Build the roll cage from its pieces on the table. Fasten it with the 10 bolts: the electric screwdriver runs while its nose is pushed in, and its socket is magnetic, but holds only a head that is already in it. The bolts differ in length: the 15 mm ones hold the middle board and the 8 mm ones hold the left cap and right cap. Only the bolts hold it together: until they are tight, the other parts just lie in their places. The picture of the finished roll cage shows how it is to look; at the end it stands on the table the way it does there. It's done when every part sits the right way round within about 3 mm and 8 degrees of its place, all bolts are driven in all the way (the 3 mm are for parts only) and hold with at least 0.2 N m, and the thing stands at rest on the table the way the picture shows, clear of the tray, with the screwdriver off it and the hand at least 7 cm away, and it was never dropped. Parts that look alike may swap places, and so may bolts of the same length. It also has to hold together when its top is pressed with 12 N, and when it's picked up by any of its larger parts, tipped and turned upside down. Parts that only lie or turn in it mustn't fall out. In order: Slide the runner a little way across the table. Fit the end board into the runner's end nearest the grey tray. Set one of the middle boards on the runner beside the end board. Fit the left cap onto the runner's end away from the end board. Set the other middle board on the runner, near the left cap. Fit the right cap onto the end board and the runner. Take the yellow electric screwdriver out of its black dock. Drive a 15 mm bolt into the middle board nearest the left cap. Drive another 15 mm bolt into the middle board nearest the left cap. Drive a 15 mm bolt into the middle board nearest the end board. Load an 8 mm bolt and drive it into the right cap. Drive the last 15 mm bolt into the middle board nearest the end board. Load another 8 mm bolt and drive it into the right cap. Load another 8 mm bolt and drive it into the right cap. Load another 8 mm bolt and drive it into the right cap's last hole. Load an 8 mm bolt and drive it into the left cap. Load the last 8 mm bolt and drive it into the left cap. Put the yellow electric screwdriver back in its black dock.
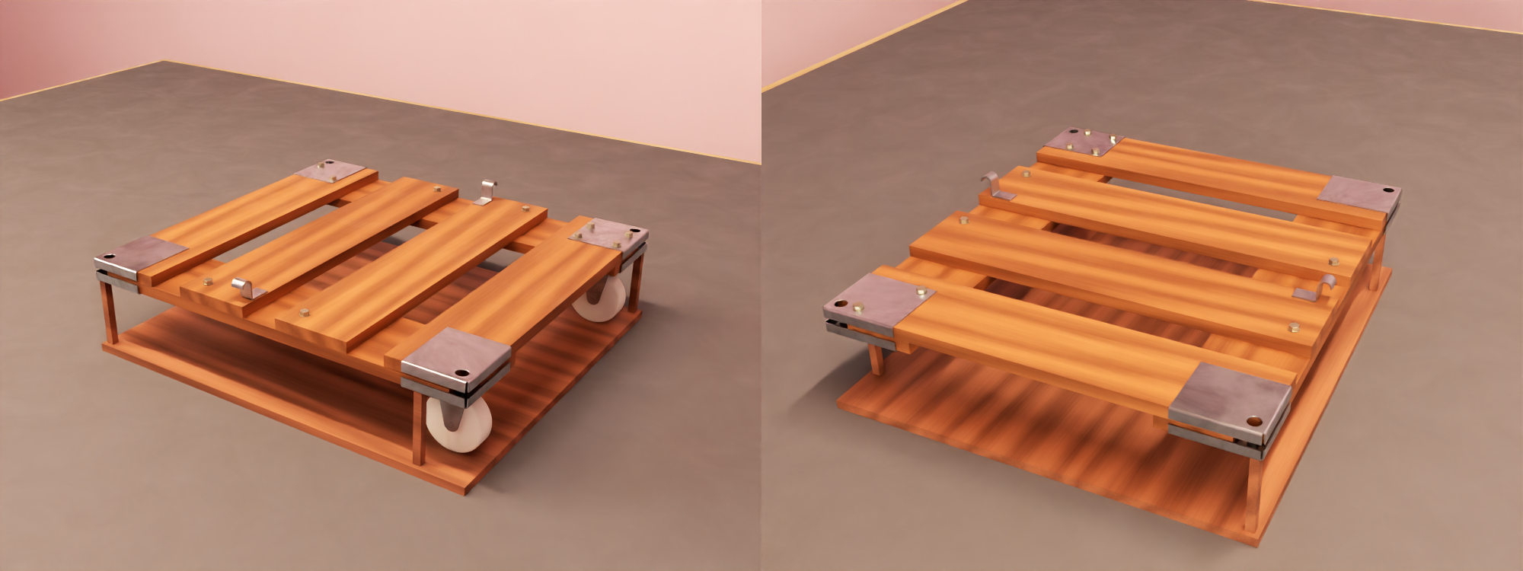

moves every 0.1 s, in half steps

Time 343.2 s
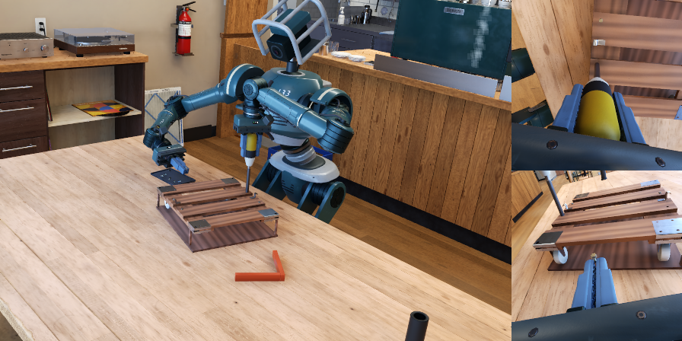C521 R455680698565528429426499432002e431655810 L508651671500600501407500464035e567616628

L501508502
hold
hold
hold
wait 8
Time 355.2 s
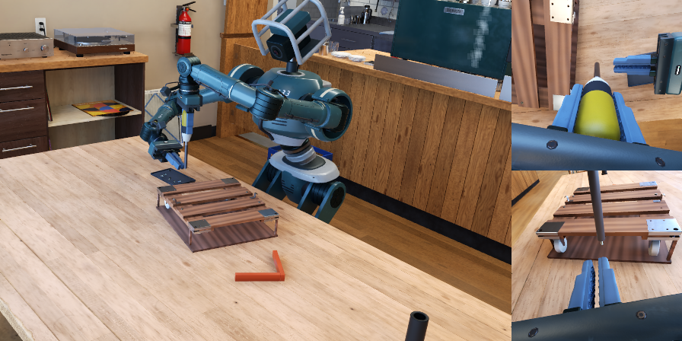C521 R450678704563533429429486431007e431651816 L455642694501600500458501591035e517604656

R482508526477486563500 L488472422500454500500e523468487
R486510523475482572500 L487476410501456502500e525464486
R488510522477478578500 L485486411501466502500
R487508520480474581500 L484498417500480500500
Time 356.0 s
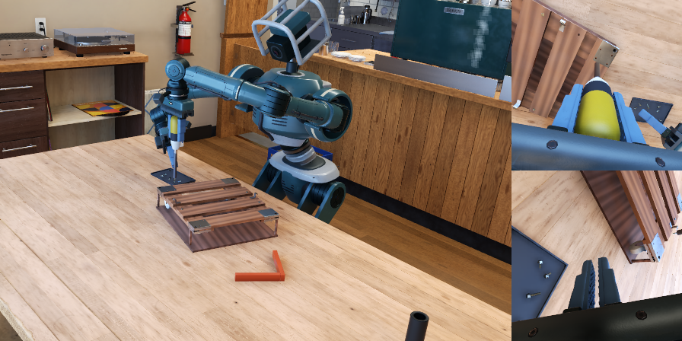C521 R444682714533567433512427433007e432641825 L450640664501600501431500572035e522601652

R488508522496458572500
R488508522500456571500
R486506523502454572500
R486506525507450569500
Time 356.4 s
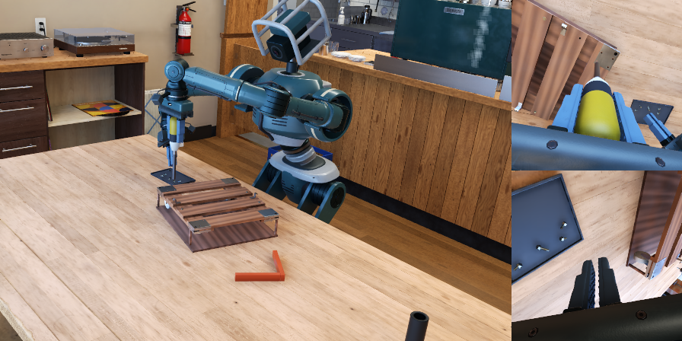C521 R441683719515579440566447447007e432638827 L450640663501600500431500572035e522601652

R487506527511450566500
R486510525513454559500
R486516523513456552500
R490522515512466540500e496496495
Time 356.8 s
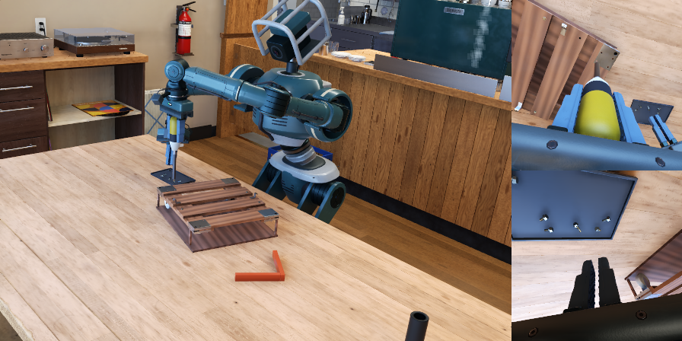C521 R438685723499586449594483470007e431638826 L450640663501600500431500572035e522601652

R495526510509478524500
R497524505506488513500
R499520502
R500512500
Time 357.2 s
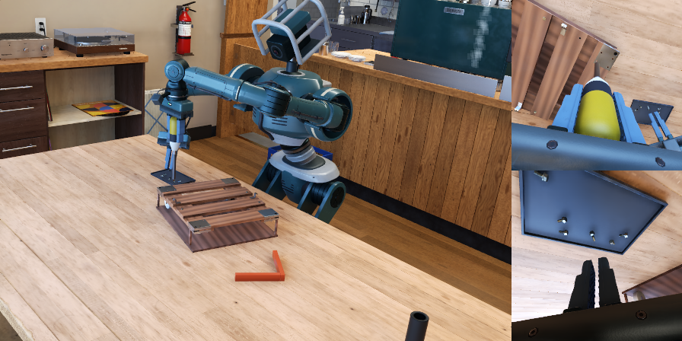C521 R437690725491588453599501484007e431638825 L450640663501600500431500572035e522601652

hold
hold
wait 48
R500502500
R500508500 L500500500
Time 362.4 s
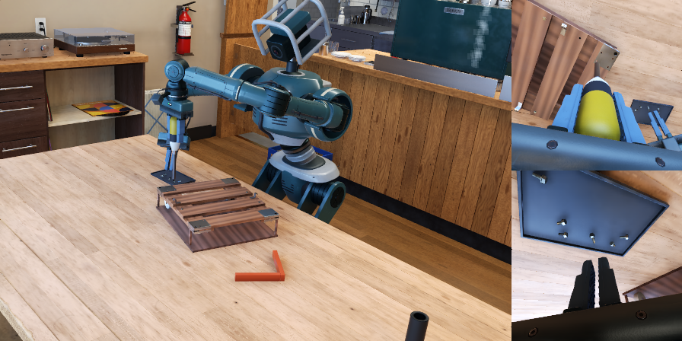C521 R437691725491588453599501484007e431638825 L450640663501600500431500572035e522601652

R502514499500498500500 L501504502
R502520499500496500500 L501508502
R502526499500496500500 L501512502
R500524500500496500500 L502516501
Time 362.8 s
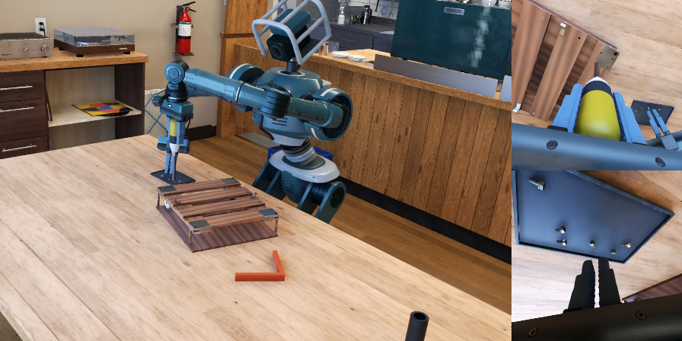C521 R437695725493588453599501486007e431640825 L450642664501600500431500572035e522602652

R500518500 L503520503
R500510500 L502518501
L501514502
L501510502
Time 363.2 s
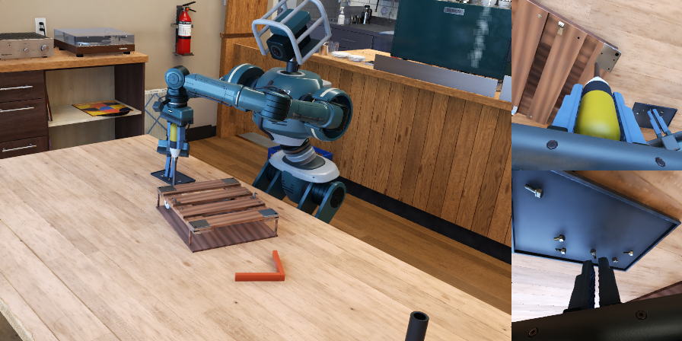C521 R437697725493588453599501487007e431641825 L450646664501600500431500572035e523604651

L501506502
L502502499
hold
hold
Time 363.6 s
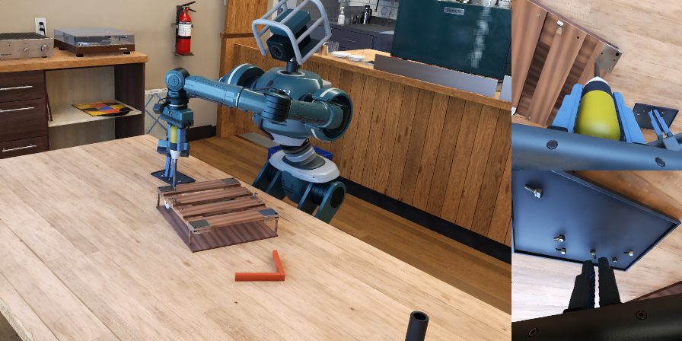C521 R437697725493588453599501487007e431641825 L450647664501600500431500572035e523604650

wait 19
R500502500
R500504500 L500500500
R502508501
R502510501 L499502498
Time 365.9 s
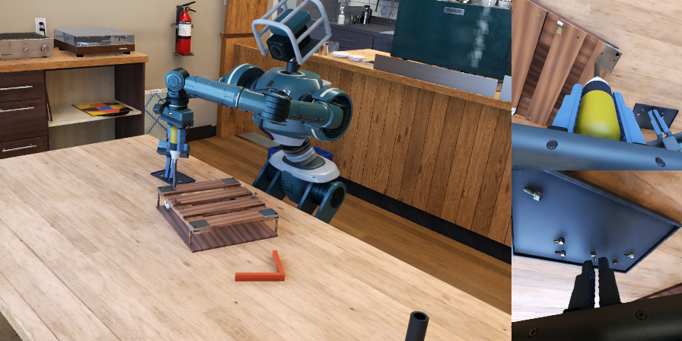C521 R437699725493588453599501487007e432641825 L450648664501600500431500572035e523604650

R500508500 L499502498
R500504500 L502502499
hold
L501498502
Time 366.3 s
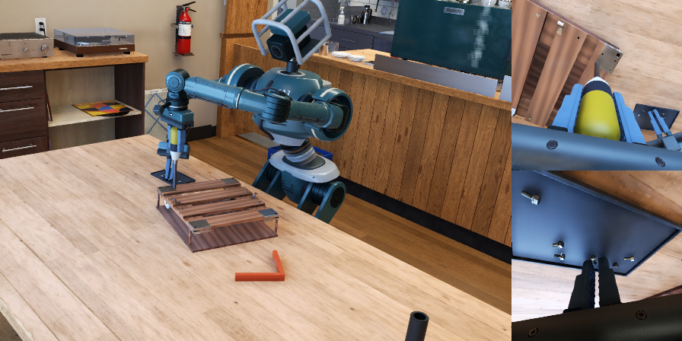C521 R437699725493588453599501487007e432641825 L451648664501600500431500572035e523605650

R500500500500500500493 L499498502
hold
L500500500
hold
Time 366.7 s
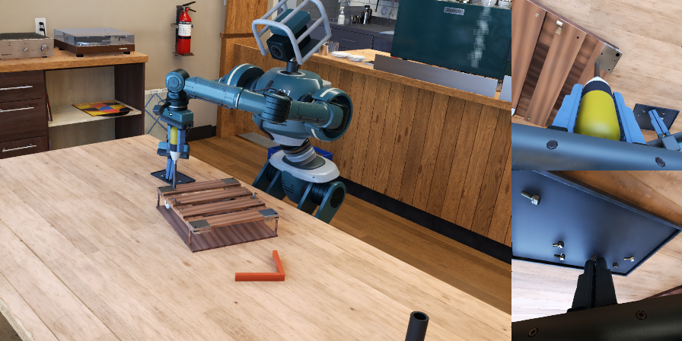C521 R437699725493588453599501487002e432641825 L450648664501600500431500572035e523605650

hold
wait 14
L502502499
L502506499
L502510499
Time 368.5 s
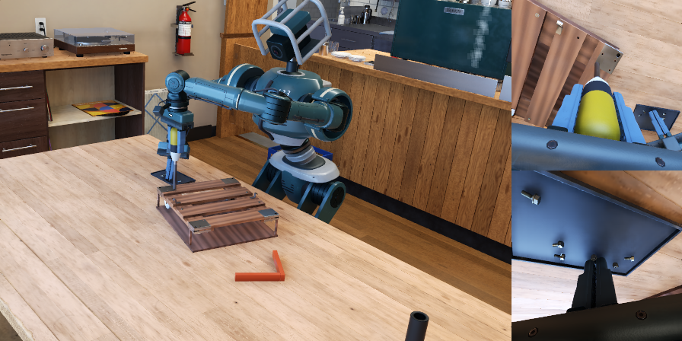C521 R437699725493588453599501487002e432641825 L451649664500600500431500572035e523605650

L500512500
hold
hold
L500510500
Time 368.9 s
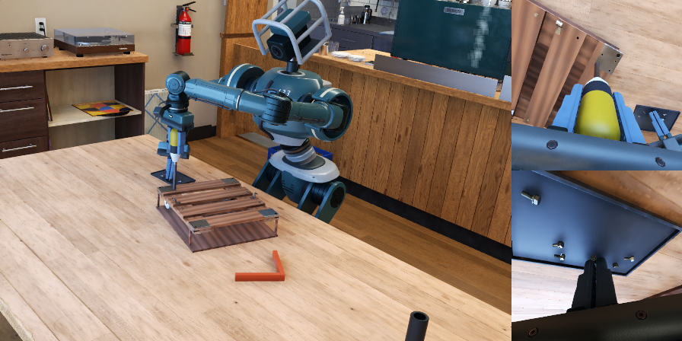C521 R437699725493588453599501487002e432641825 L451650664500600500431500572035e523605650

hold
L502510499
hold
L501510502
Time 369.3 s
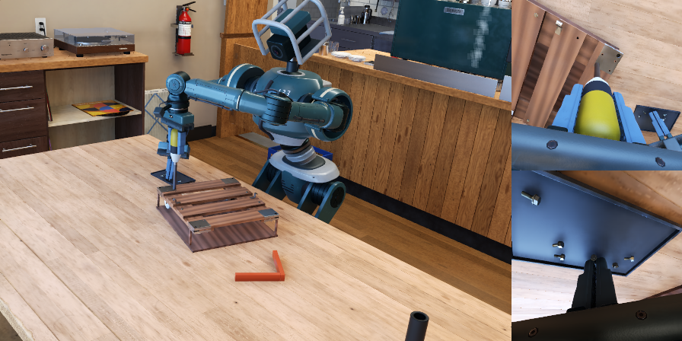C521 R437699725493588453599501487002e432641825 L451650664500600500431500572035e524606649

hold
L499510502
L498510501
hold
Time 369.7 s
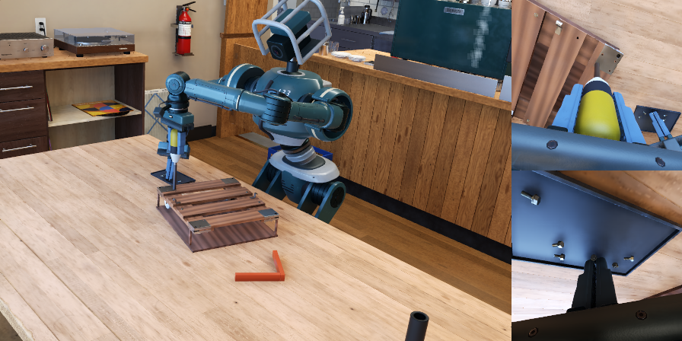C521 R437699725493588453599501487002e432641825 L451650664500600500431500572035e523606650

L500510500
hold
hold
hold
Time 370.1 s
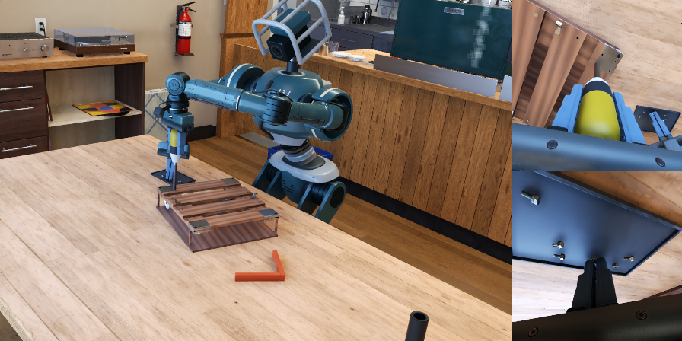C521 R437699725493588453599501487002e432641825 L451650664500600500431500572035e523606650

hold
hold
Le497520497
L500510500
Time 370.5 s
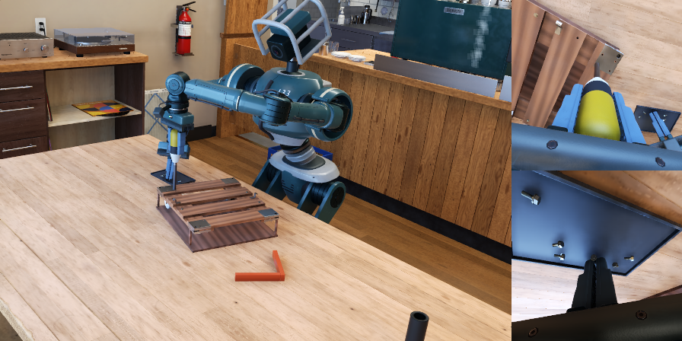C521 R437699725493588453599501487002e432641825 L451650664500600500431500572035e523607649

hold
hold
hold
L500510500
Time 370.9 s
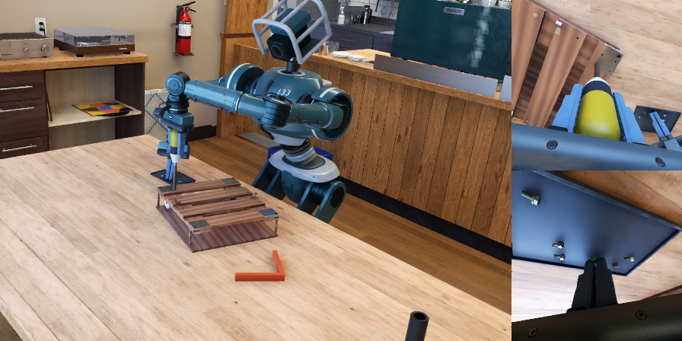C521 R437699725493588453599501487002e432641825 L451650664500600500431500572035e523608649

R500496500
R500488500
R500478500499500498500 L500510500
R501470498499504496500 L500512500
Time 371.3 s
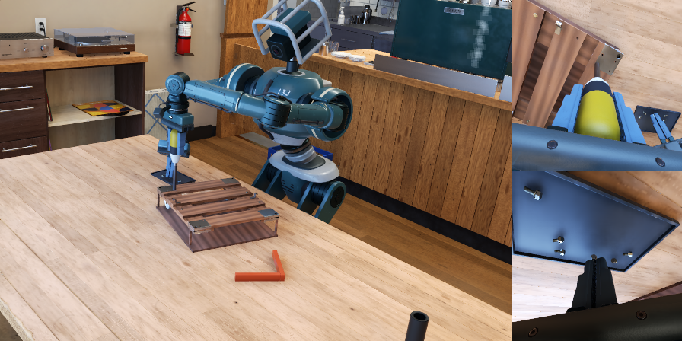C521 R437697725493588453599500487002e432640825 L451651664500600500431500572035e523608649

R502464493499512488500
R506462486497524476500
R512466478495538462500
R518478470494552450500
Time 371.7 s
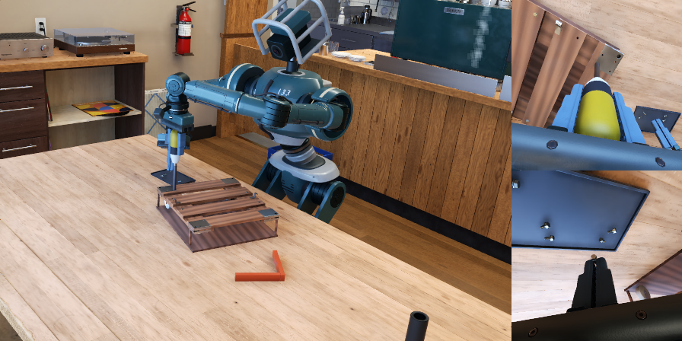C521 R439689723500587451594484471002e431639824 L451651664500600500431500572035e523608649

R522486467495560441500
R524490466498564434500
R522488467501562433500
R520488467506558436500
